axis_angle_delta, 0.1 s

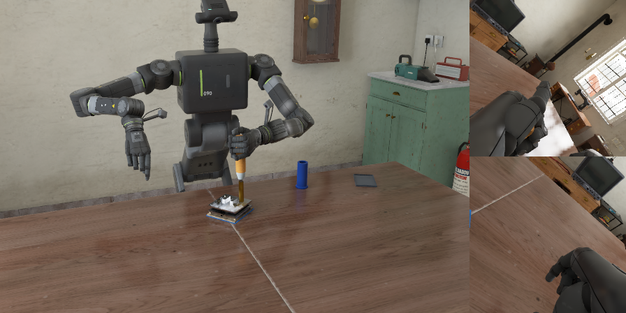R 500 -367 152, 0 1 -100, 100 2 0, 30, tips 16 16 124, 15 78 125, 6 44 74, -10 40 66, -22 39 59. L 568 -129 257, -23 -97 -3, -97 23 2, 0, tips 54 -100 78, 22 -36 72, 5 -32 67, -11 -34 70, -30 -51 78. Base. Camera 1864 -495 671, -90 29 -33, 31 95 -2

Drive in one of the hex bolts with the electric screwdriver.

right position: 0.0 0.0 0.0; gripper: 3.0; thumb: 0.0 0.0 0.0; index: 0.0 0.0 0.0; middle: 0.0 0.0 0.0; ring: 0.0 0.0 -0.1; little: 0.0 0.0 0.0
left position: 0.0 0.1 -0.5; rotation: -0.38 0.92 0.01 0.5; thumb: 0.1 0.0 0.0; index: 0.0 -0.1 -0.5; middle: 0.0 -0.2 -0.5; ring: 0.0 -0.1 -0.3; little: 0.0 0.0 -0.1
base: 0.0 0.0 0.0
